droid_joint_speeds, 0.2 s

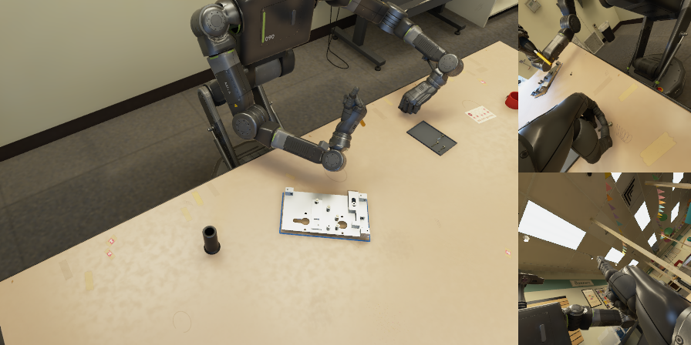R joints 36 -1 -31 60 148 -94 -14, 374 42 256, -87 29 40, 49 64 60, 0, tips 67 94 79, 21 38 75, 5 33 71, -11 28 66, -28 40 74. L joints 28 57 -26 77 97 -92 -99, 387 396 -1, 0 0 -100, 20 98 0, 0, tips 18 -38 106, 19 -51 108, 6 -43 68, -10 -41 60, -21 -40 55. Torso joints 272. Base. Camera 1072 -720 1057, -54 35 -77, 54 84 0

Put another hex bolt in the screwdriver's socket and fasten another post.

[0.00, 0.00, 0.00, 0.00, 0.00, 0.00, 0.00, 1.00, 0.000, 0.000, 0.000, 0.000, 0.000, 0.000, 0.000, 0.000, 0.000, 0.000, 0.000, 0.000, 0.000, 0.000, 0.000, 0.01, 0.04, 0.03, 0.06, 0.03, -0.03, 0.05, 1.00, 0.000, 0.000, 0.000, 0.000, 0.000, 0.000, 0.000, 0.000, 0.000, 0.000, 0.000, 0.000, 0.000, 0.000, 0.000, 0.000, 0.000, 0.000, 0.00]
